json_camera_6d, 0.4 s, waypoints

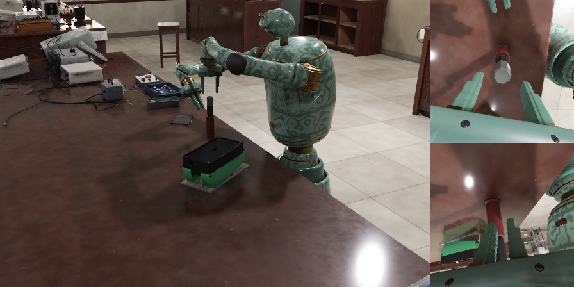R -76 -188 2404, 45 86 -22, 77 -25 59, 16. L -25 -253 2262, 0 93 38, 99 -6 16, 56. Base. Camera 843, -1 -93 -37
{"right": {"position": [-0.076, -0.188, 2.404], "rotation": [-0.454, 0.439, 0.775, 0.768, -0.249, 0.591], "gripper": 0.016}, "left": {"position": [-0.025, -0.253, 2.262], "rotation": [-0.170, -0.372, 0.913, 0.985, -0.065, 0.157], "gripper": 0.056}, "base": [0.000, 0.000, 0.000]}

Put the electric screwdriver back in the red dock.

{"right": {"position": [-0.076, -0.188, 2.404], "rotation": [-0.454, 0.439, 0.775, 0.767, -0.249, 0.591], "gripper": 0.016}, "left": {"position": [-0.026, -0.262, 2.258], "rotation": [-0.171, -0.371, 0.913, 0.985, -0.067, 0.157], "gripper": 0.056}, "base": [0.000, 0.000, 0.000]}
